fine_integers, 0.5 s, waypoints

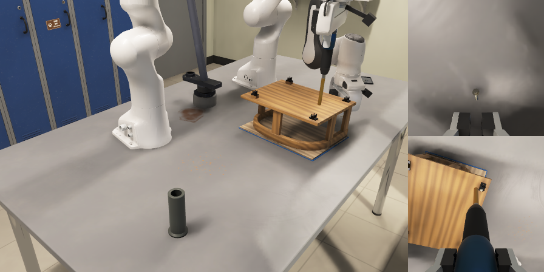R 535 -87 368, 1 0 -100, 18 -98 0, 34. L 492 243 33, 0 0 -100, 72 -70 0, 10. Camera 938 -1093 620, -57 67 -47, 76 65 0
53510,-8708,36845,31269,2864,206,3433,49202,24312,3253,-28910,-12191,15,1000

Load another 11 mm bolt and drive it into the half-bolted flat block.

50811,4398,38946,31269,2889,222,26,49302,24296,1279,-28353,-13462,20,1000
